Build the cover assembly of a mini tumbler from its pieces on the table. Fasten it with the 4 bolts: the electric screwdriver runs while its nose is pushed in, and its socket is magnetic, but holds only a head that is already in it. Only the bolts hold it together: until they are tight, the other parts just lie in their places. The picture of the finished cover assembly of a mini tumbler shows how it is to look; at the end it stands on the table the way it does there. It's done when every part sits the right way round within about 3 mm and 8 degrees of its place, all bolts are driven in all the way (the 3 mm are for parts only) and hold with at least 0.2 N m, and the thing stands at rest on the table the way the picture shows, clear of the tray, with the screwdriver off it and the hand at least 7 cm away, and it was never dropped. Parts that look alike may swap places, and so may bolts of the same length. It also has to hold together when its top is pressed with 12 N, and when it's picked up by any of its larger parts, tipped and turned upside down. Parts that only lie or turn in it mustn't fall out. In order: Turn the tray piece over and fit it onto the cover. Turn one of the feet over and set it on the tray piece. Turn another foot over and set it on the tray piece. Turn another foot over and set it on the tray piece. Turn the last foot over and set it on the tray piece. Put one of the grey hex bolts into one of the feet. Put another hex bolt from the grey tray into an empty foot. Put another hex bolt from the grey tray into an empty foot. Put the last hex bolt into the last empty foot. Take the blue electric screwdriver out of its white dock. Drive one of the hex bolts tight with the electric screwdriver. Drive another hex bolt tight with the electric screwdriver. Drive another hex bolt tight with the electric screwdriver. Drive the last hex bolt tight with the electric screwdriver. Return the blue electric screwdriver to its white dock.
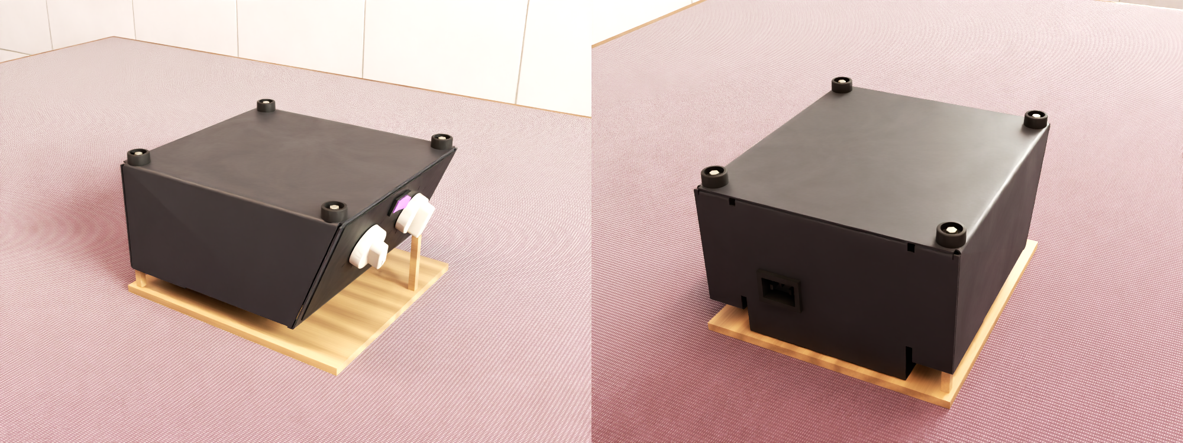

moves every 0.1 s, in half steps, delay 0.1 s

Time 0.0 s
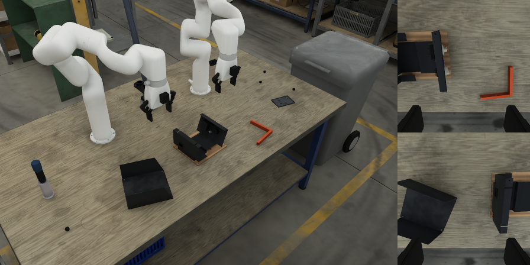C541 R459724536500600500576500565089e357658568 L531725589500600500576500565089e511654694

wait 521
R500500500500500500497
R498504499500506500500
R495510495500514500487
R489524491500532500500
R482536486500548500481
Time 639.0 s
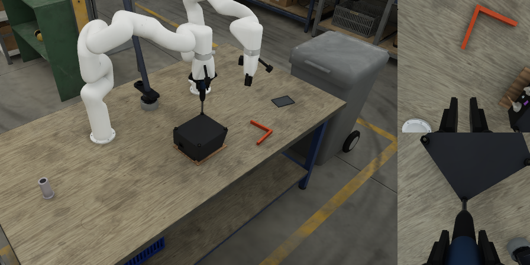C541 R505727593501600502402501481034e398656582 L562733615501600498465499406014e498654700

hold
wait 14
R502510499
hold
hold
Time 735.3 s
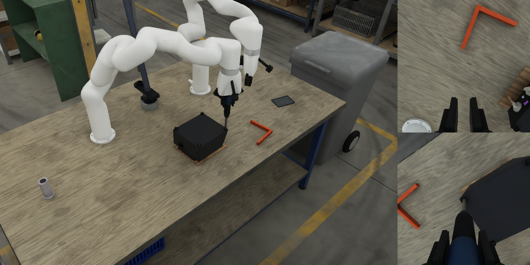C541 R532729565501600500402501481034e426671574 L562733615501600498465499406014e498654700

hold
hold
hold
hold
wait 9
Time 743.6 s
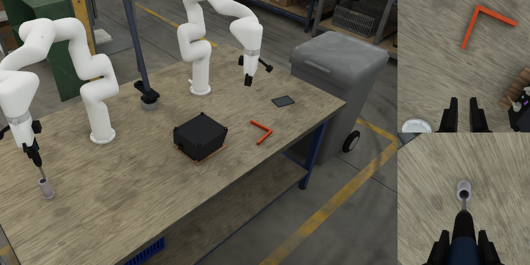C541 R342731487501600499480501598034e359657592 L562733615501600498465499406014e498654700

hold
hold
hold
hold
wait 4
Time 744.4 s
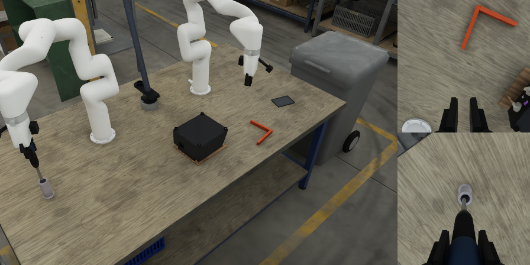C541 R341731487501600499481501598034e360657592 L562733615501600498465499406014e498654700

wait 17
R500502500
R501508502
R501520504e492502502
R499528504
R498542501
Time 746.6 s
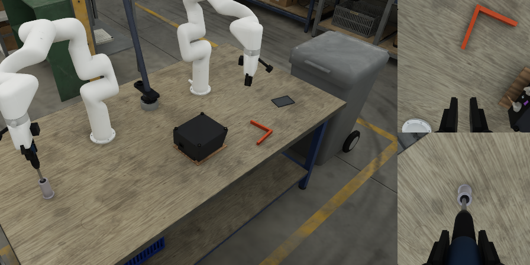C541 R341735487501600499481501598034e359657592 L562733615501600498465499406014e498654700

R499552496
R499564498
R502566499
R501560504
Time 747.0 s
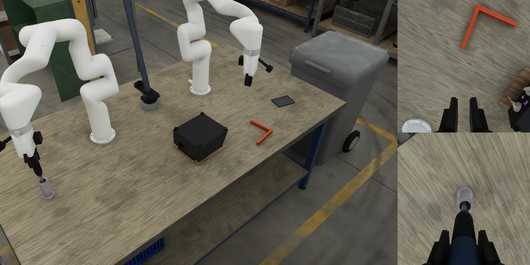C541 R341747487501600499481501598034e361656588 L562733615501600498465499406014e498654700

R501542504
R499520502
hold
hold
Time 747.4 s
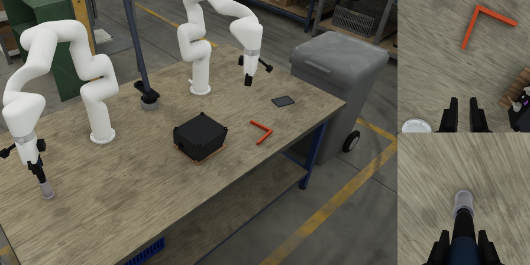C541 R341753487501600499481501598034e362655586 L562733615501600498465499406014e498654700

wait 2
R500500500
R500504500
R500508500
R500508500
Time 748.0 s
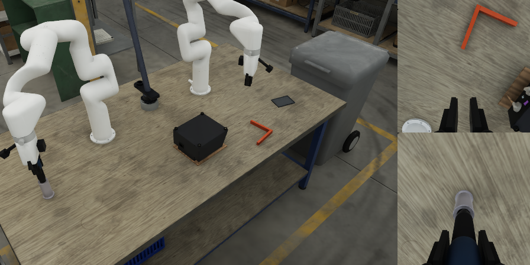C541 R341754487501600499481501598034e363655585 L562733615501600498465499406014e498654700

R500504500
R500504500
hold
R500502500
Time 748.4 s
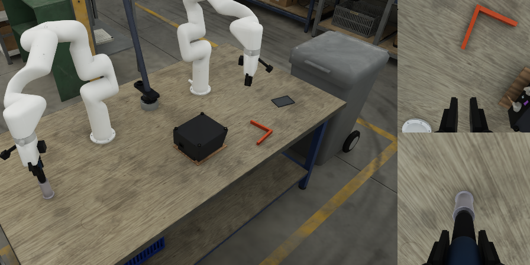C541 R341755487501600499481502598034e363655585 L562733615501600498465499406014e498654700

R500502500
R500504500
R500498500
hold
